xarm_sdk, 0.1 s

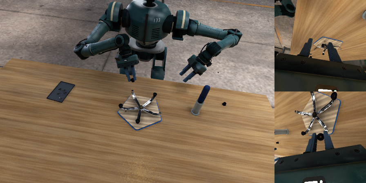R 467 -25 136, 46 36 -81, 9 -93 -36, 21. L 389 260 138, 20 -53 -83, 94 34 1, 46. Base. Camera 1185 67 808, -68 -5 -73, -15 99 6
right.set_servo_cartesian([466.8, -25.0, 136.0, -156.4, -27.3, -5.6])
right.set_gripper_position(164)
left.set_servo_cartesian([389.4, 259.6, 137.8, 179.0, 34.4, 109.2])
left.set_gripper_position(356)
base.move(0.0, 0.0, 0.0)

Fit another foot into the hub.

right.set_servo_cartesian([458.8, -23.1, 119.0, -167.0, -31.6, 1.7])
right.set_gripper_position(0)
left.set_servo_cartesian([380.7, 309.3, 131.5, 175.3, 24.1, 104.3])
base.move(-0.1, 0.2, 0.0)
